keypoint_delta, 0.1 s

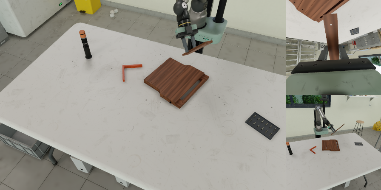R 231 814 980, 23 65 -73, 96 -2 29, 35. Base. Camera 1849, -2 77 63, 100 3 0

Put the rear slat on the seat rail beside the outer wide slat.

R521517490485518522463518504 B500500500
